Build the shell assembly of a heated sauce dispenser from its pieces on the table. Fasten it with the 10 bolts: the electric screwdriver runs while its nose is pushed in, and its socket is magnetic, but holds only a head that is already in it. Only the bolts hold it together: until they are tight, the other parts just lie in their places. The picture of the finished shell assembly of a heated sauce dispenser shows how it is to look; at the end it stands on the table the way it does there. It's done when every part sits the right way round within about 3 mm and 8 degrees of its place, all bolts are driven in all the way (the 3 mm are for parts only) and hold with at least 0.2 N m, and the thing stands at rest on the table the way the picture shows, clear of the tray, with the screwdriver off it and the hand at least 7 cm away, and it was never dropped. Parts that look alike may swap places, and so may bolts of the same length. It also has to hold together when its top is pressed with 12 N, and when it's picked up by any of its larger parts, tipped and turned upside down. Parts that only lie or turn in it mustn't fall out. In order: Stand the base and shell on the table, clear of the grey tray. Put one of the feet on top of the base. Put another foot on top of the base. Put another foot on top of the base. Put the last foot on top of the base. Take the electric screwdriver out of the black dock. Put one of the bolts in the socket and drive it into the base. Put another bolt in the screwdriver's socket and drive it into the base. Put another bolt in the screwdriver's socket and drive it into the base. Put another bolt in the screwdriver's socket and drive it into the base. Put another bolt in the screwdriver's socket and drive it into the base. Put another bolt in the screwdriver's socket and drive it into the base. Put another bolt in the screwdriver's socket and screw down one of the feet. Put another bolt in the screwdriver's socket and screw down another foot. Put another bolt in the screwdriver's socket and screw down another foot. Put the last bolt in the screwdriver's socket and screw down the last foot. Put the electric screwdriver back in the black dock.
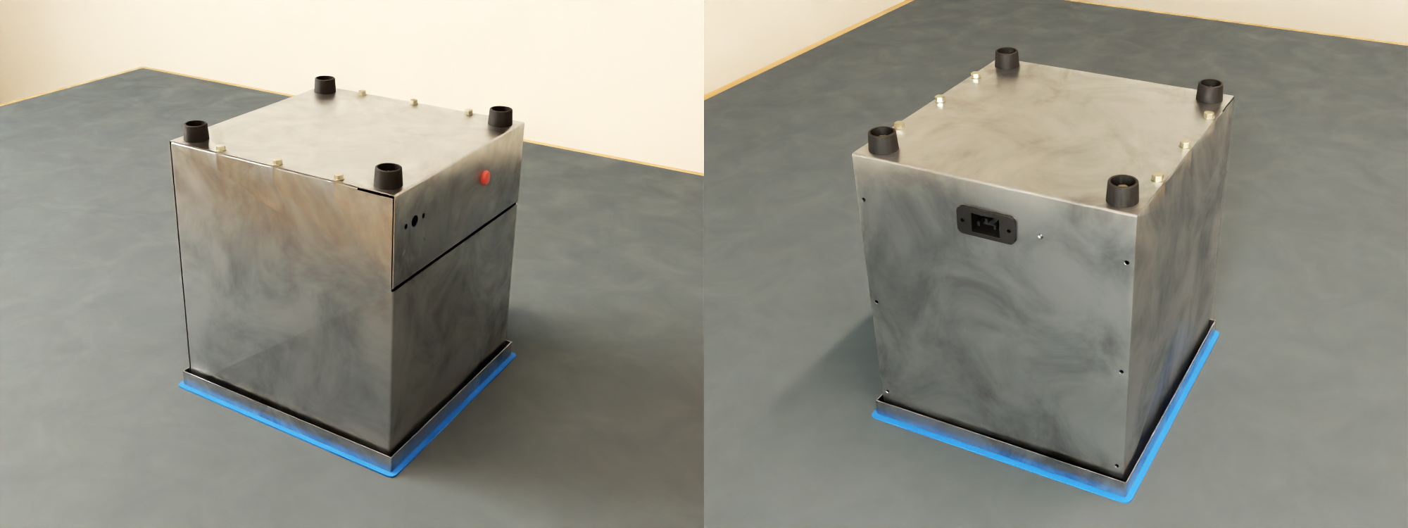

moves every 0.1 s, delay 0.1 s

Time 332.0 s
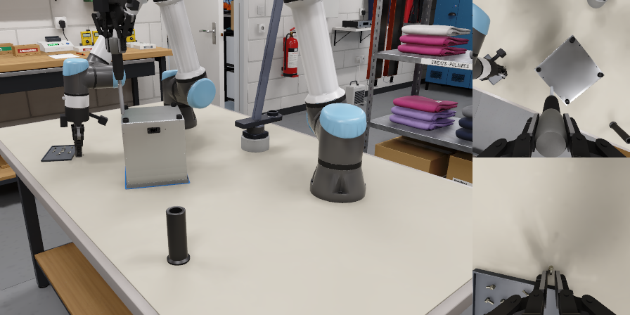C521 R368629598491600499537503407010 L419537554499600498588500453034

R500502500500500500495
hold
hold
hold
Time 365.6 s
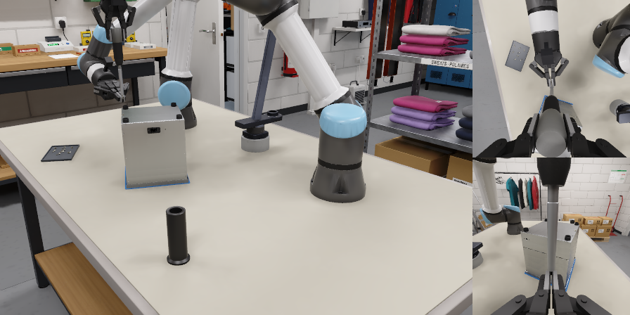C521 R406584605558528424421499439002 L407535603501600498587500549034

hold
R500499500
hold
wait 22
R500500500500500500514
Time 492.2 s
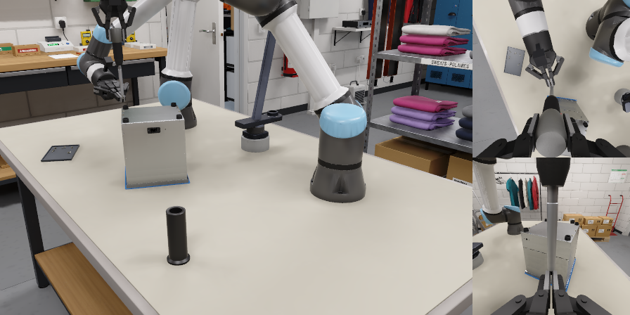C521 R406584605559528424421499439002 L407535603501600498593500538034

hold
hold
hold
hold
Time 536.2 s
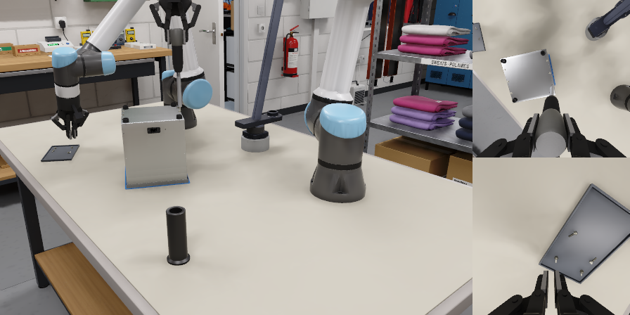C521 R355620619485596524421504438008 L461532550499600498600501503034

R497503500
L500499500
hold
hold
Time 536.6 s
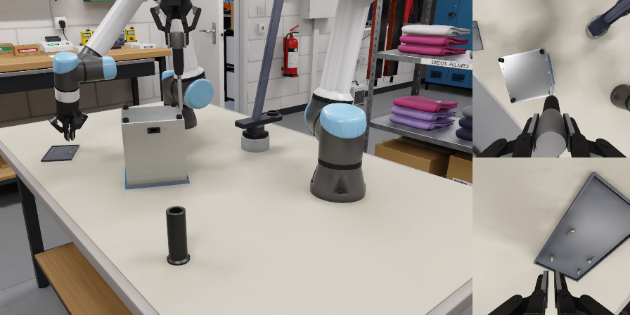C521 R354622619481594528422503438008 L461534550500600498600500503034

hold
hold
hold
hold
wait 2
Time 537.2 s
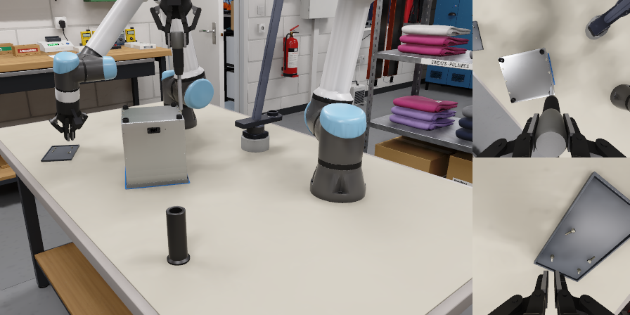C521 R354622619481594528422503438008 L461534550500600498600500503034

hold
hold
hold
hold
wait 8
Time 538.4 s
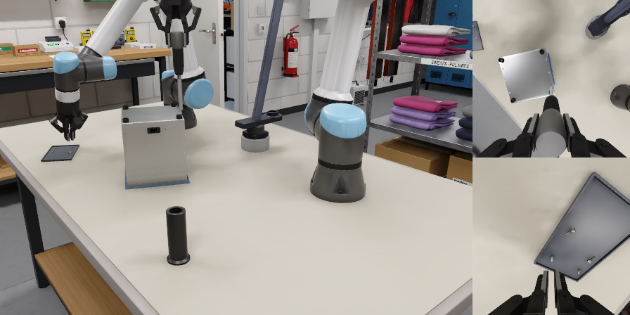C521 R354622619481594528422503438008 L461534550500600498600500503034

hold
hold
hold
hold
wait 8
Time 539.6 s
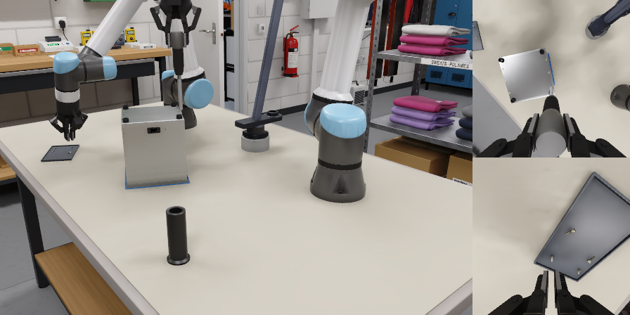C521 R354622619481594528422503438008 L461534550500600498600500503034

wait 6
L500500501
R500502500500502500500 L499501504
R500504500500503500500 L498502506
R500506501500502500500 L499502504
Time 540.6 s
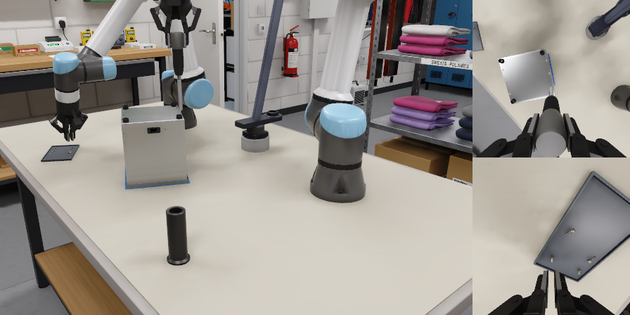C521 R354622619482594528420503440008 L461534551500600498600500503034

R499506501500501500500 L500502501
R500505500500501500500 L500501500
R500503499 L500501500
R500502500
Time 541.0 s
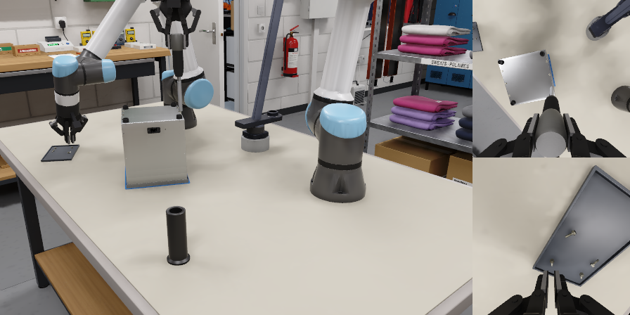C521 R354624619482594529419503441008 L461535552500600498600500503034

L500500500
hold
hold
R500501500 L500500500
hold
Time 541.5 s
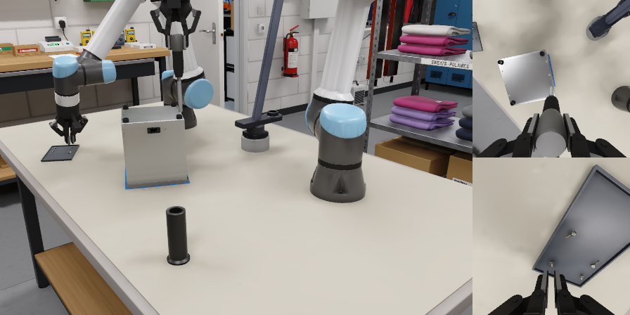C521 R354625619482594529419503441008 L461536552500600498600500503034

R500500500
hold
L500500500
L500501500
L500501500
hold
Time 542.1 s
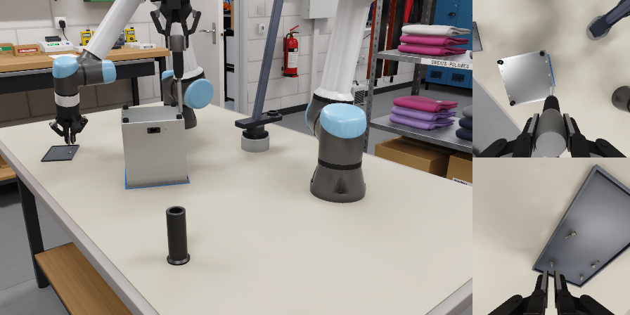C521 R354625619482594529419503441008 L461536552500600498600500503034

hold
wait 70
R500501499500499500500 L500500500
R500502499 L500501499
R500503500500499500500
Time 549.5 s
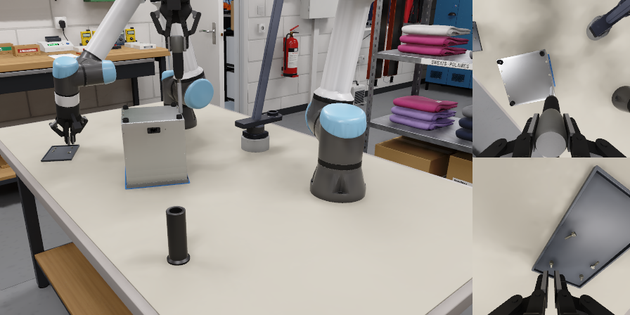C521 R354625619482594529420503440008 L461537552500600498600500503034

R500504500
R500503500
R500503500
R500502500 L501500500
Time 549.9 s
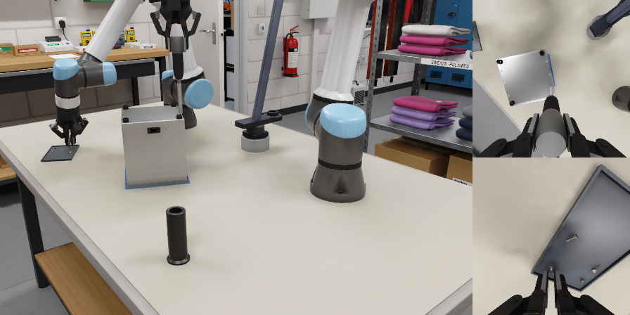C521 R354627619482594528420503440008 L461537552500600498600500503034

R500502500
R500502500 L500500500
R500502500
R500502500 L500500500
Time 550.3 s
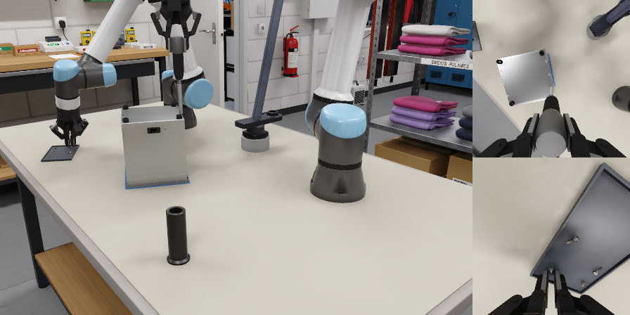C521 R354628619482594528420503440008 L461537552500600498600500503034

R500502500 L500501500
L500502500
R500502500500500500503 L500504500
R500502500500500500503 L500506500
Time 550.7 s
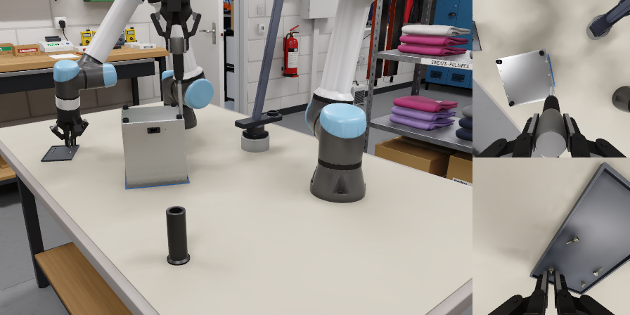C521 R354628619482594528420503440008 L461538552500600498600500503034

R500502500500500500496 L500506500
hold
R500502500500500499497
hold
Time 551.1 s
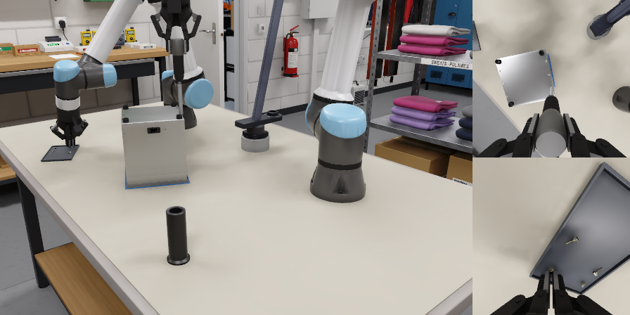C521 R354628619482594528420503440002 L461538552500600498600500503034

R500502500500500500500
hold
L500504500
hold
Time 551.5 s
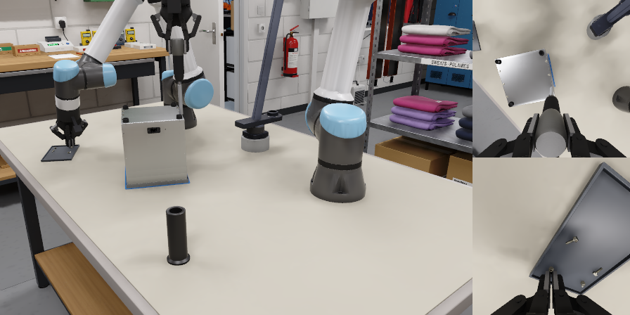C521 R354628619482594528420503440002 L461538552500600498600500503034

hold
hold
L500504500
hold
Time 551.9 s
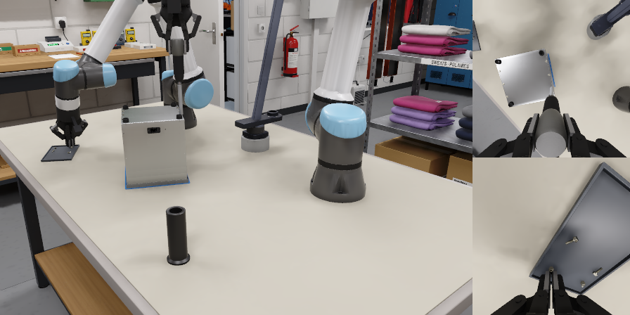C521 R354628619482594528420503440002 L461538552500600498600500503034

hold
L500504500
hold
hold
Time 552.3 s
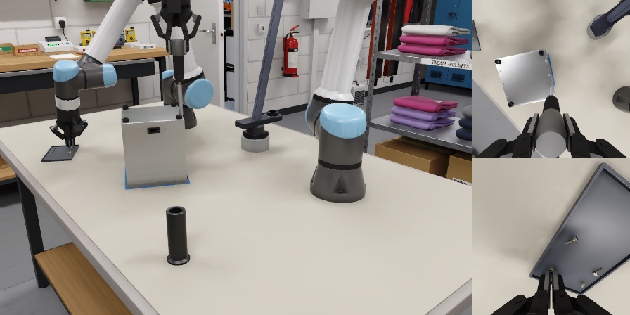C521 R354628619482594528420503440002 L461539552500600498600500503034

hold
hold
hold
L500504500
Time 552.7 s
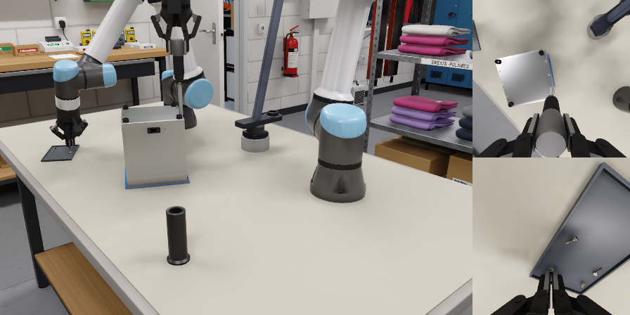C521 R354628619482594528420503440002 L461539552500600498600500503034

hold
hold
hold
hold
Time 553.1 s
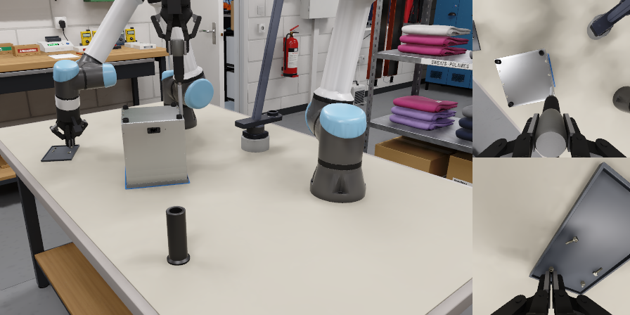C521 R354628619482594528420503440002 L461539552500600498600500503034

hold
hold
hold
L500504500
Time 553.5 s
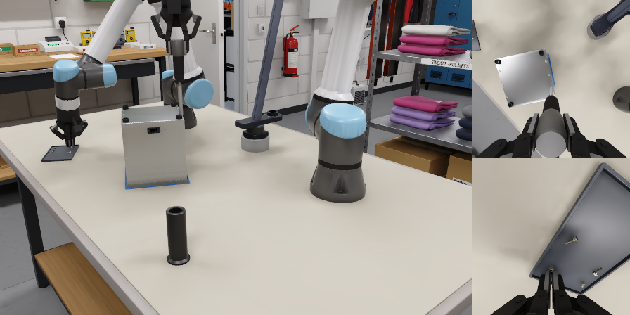C521 R354628619482594528420503440002 L461539552500600498600500503034

hold
hold
hold
hold
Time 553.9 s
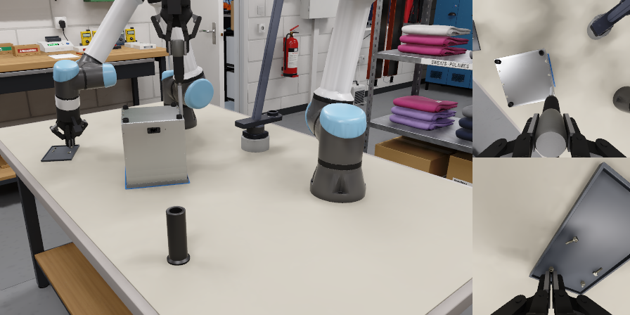C521 R354628619482594528420503440002 L461539552500600498600500503034

hold
L499504500
hold
hold
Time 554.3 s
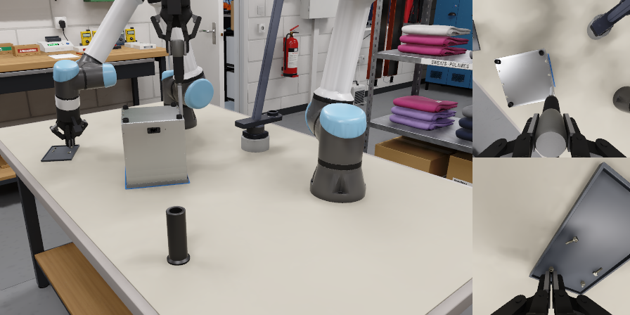C521 R354628619482594528420503440002 L461539552500600498600500503034

hold
hold
hold
hold
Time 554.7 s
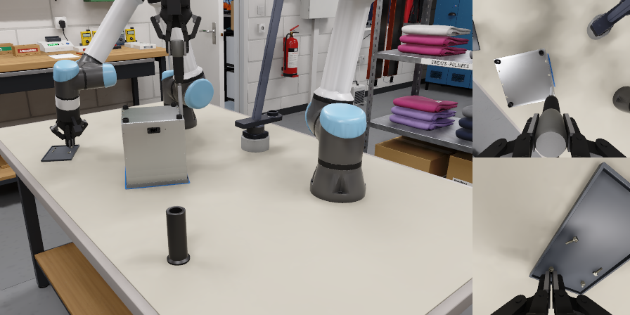C521 R354628619482594528420503440002 L461539552500600498600500503034

L500504500
hold
hold
hold
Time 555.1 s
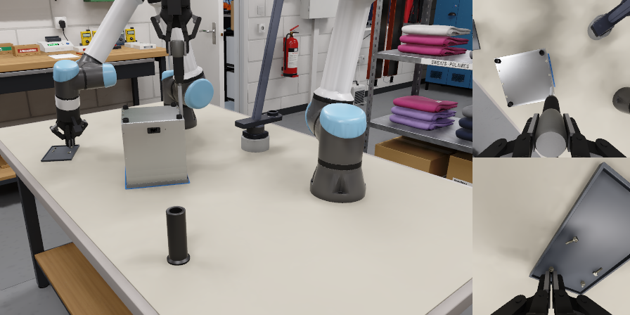C521 R354628619482594528420503440002 L461539552500600498600500504034

hold
hold
hold
L500504500
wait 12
R501499500 L500503500
R501495499 L500500500
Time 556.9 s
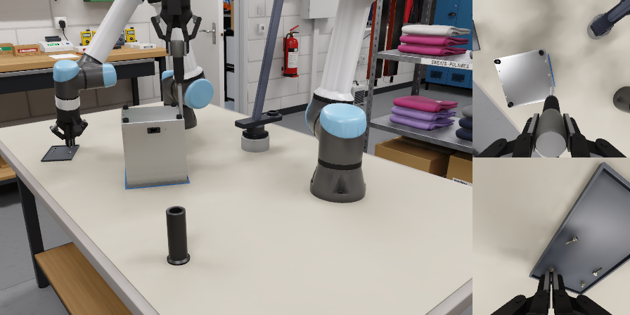C521 R354628619482594528420503440002 L461539552500600498600500503034

R501494497 L500496500
R500499496 L500492500
R500504497 L500486500
R500504498 L500479499
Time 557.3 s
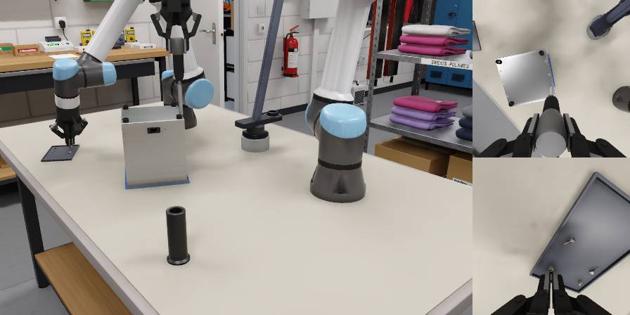C521 R354627617482594528420503440002 L461537552500600498600500503034

R500502499 L499479498
L499484498
R500500500500500500503 L499491499
R500500500 L500496499
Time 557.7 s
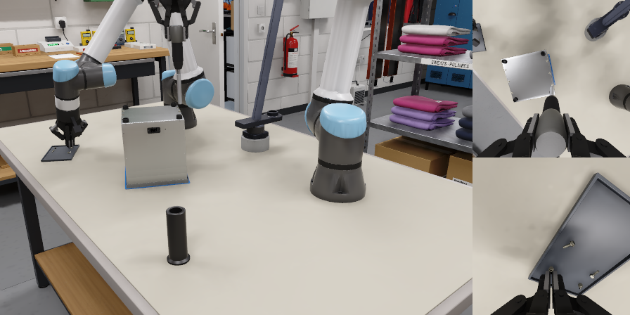C521 R354628617482594528420503440002 L461529551500600498600501503034

hold
L500499500
R500500501498500498500
R500500501492500494500
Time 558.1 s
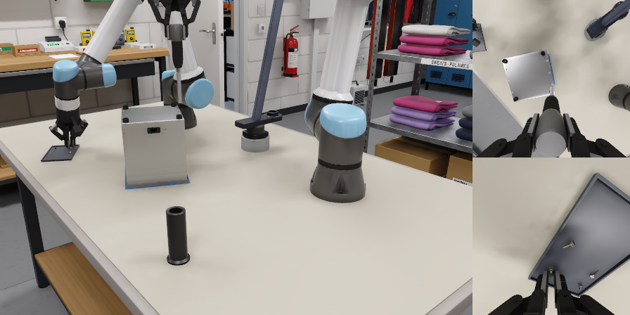C521 R354628617482594528420503440008 L461529551500600498600500503034

R499501502488501491500
R499501502486501489500
R499501501488501491500
hold
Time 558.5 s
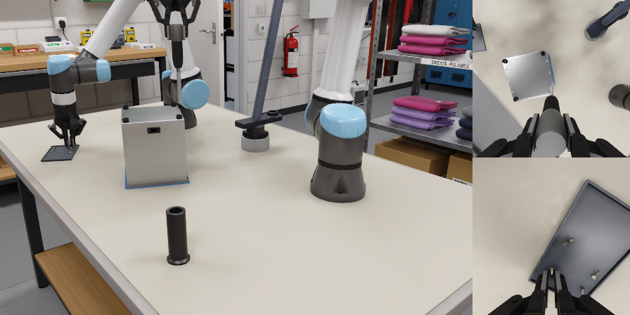C521 R354628618495599512420503440008 L461529551500600498600500503034

R500501500498500499500
R500502500
R500502500
hold
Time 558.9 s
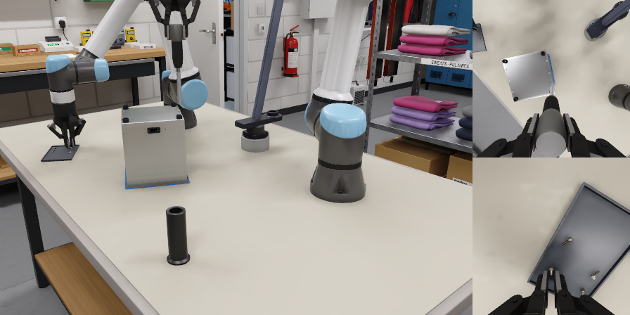C521 R354628618497600508420503440008 L461529551500600498600500503034

R500502500501500500503
R500502500501500500503
R500502500500500500497
hold
hold
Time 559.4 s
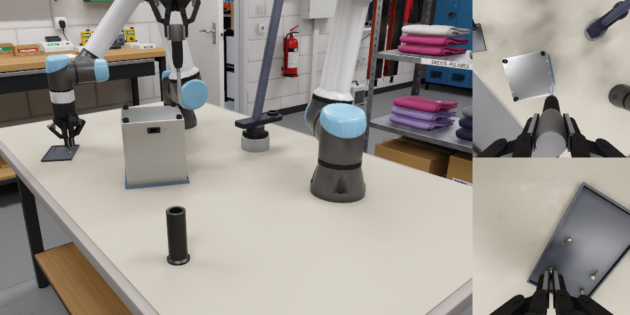C521 R354628617497600508420503440002 L461529551500600498600500503034

hold
R500501500500500500497
hold
hold
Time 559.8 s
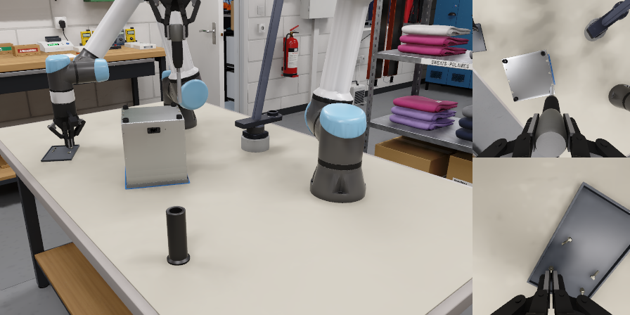C521 R354628617497600508420502440002 L461529551500600498600500503034

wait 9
R500499500 L498499502
R500494500 L495499506500499500500
R502486500500500499500 L489499511500497500500
R506476499498501496500 L481499518500495500500
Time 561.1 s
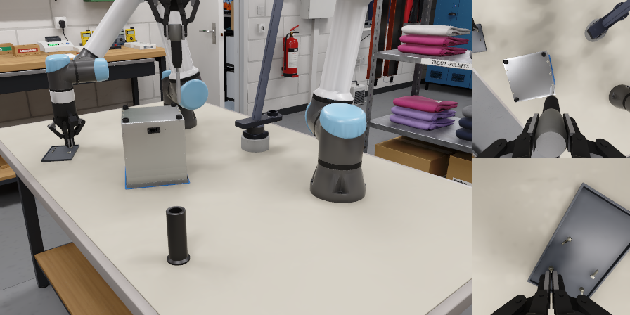C521 R354627617497600508420502440002 L460529552500600498600500504034

R515470496493502492500 L474499525500494500500
R528470493486503485500 L468498530500493500500
R537472492482505479500 L465498533501492500500
R540473492480506477500 L464499535501491500500
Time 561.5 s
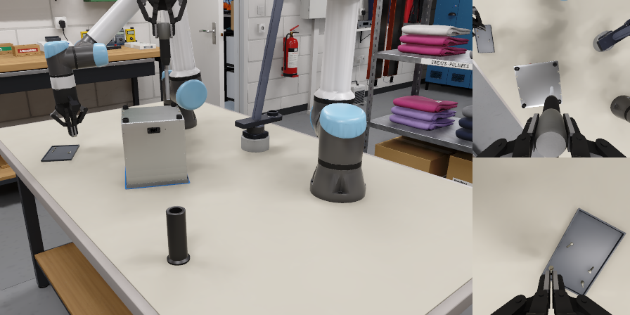C521 R361616616509600497419506442002 L449528562500600497599500512034

R541473491480506476500 L465499535501491501500
R541473491480505476500 L465498534500491501500
R540473491480505476500 L464497534500492500500
R540472491479505476500 L463498534501492500500
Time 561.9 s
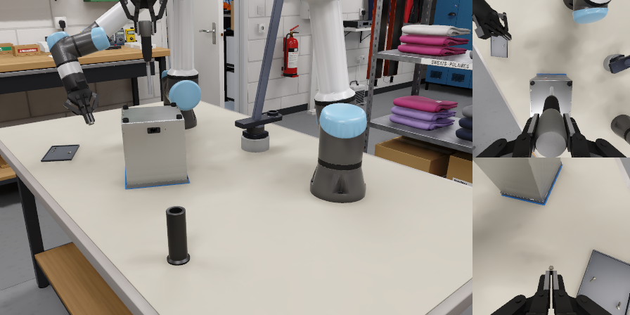C521 R378604612539587468418516445002 L434528577500600497597501526034

R539472492479505476500 L464498534501491500500
R539473492479505476500 L465498534501491500500
R536474492481505477500 L467500531500492500500
R530477493483504480500 L472501527500493501500
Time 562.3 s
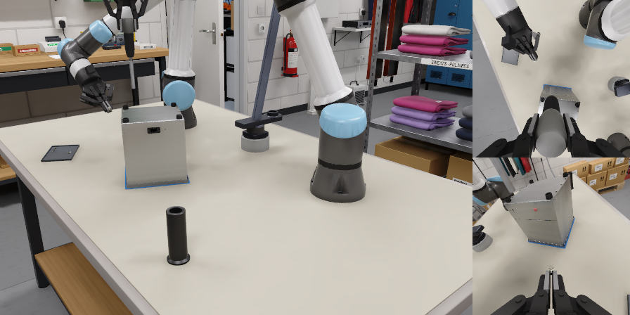C521 R396592608559556442421526444002 L418527592501600498592500538034

R524482495486503484500 L479504520501495500500
R516488497491502488500 L489508510501498500500
R509494498495501493500 L497509502
R504498499
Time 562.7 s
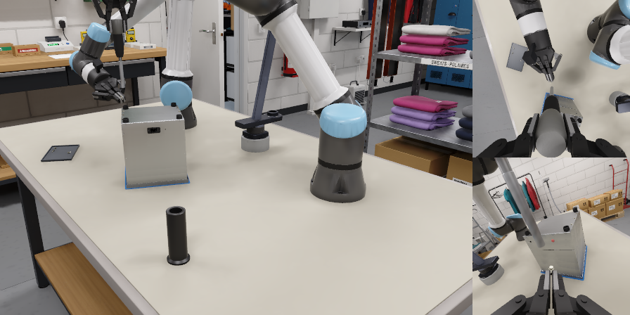C521 R406584606565530430425533443002 L409529601501600498589500545034

hold
R500500500499500499500
hold
hold
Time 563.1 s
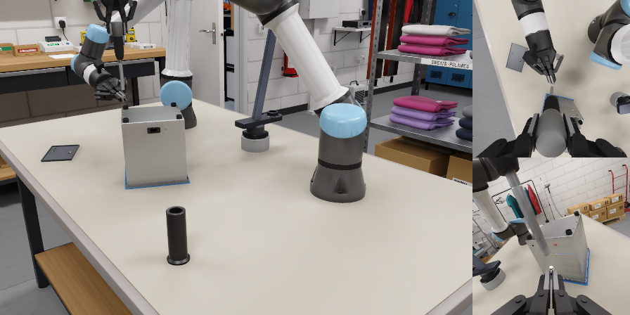C521 R407583606566526430425533442002 L409530601501600498589500545034

hold
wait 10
L499500500500501500500
L499500500500504500500
L499500499500508500500
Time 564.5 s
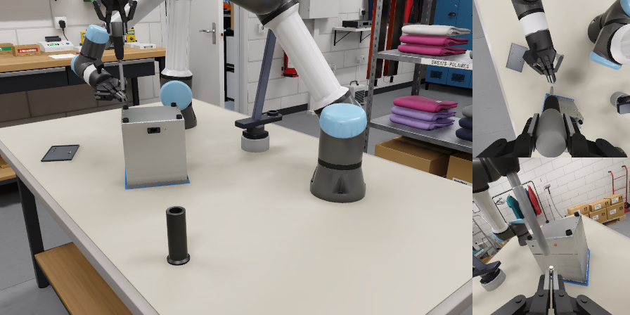C521 R407583606566526429425533442002 L409530601501600498590500544034

L499499499500512500500
L498499500500516500500
L498499500500520500500
L499500499500519500500
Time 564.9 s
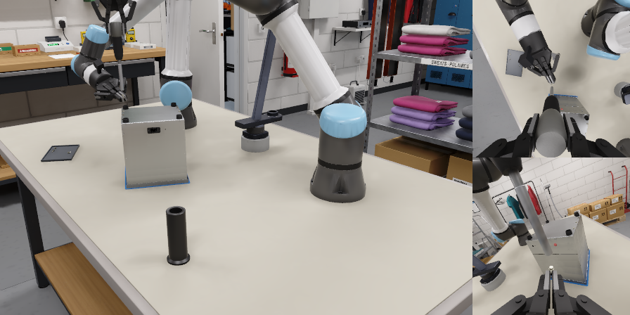C521 R407583606566526429425533442002 L408530601500600498596500528034

L499500499500516500500
L499499500500512500500
L499499500500508500500
L500499500500504500500
